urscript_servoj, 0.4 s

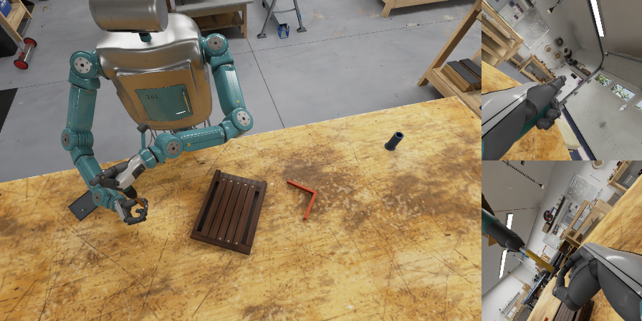R joints 44 30 -50 73 -6 31 147, 594 -63 166, -2 98 21, 100 2 2, 0, tips 18 39 106, 19 51 108, 7 44 70. L joints 73 12 -58 90 35 -21 115, 590 -141 394, -3 -100 5, -100 3 -3, 0, tips 65 -95 80, 22 -32 66, 5 -29 64. Torso joints 255. Base. Camera 965 223 961, -54 6 -84, 14 99 -3
servoj([0.7636, 0.5156, -0.8717, 1.2736, -0.0988, 0.5379, 2.5574]) # right
rq_move(255) # right
set_thumb([0.018, 0.039, 0.106]) # right
set_index([0.019, 0.051, 0.108]) # right
set_middle([0.007, 0.044, 0.070]) # right
servoj([1.2750, 0.2138, -1.0177, 1.5691, 0.6078, -0.3724, 2.0018]) # left
rq_move(255) # left
set_thumb([0.065, -0.095, 0.080]) # left
set_index([0.022, -0.032, 0.066]) # left
set_middle([0.005, -0.029, 0.064]) # left
set_torso([0.255])
set_base([0.000, 0.000, 0.0000])

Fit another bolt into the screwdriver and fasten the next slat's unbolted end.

servoj([0.7624, 0.5193, -0.8705, 1.2848, -0.0966, 0.5261, 2.5594]) # right
set_thumb([0.018, 0.040, 0.105]) # right
set_index([0.019, 0.050, 0.107]) # right
set_middle([0.007, 0.044, 0.069]) # right
servoj([1.2808, 0.2162, -1.0208, 1.5714, 0.6110, -0.3790, 2.0010]) # left
set_thumb([0.065, -0.096, 0.080]) # left
set_index([0.022, -0.036, 0.062]) # left
set_middle([0.005, -0.034, 0.058]) # left
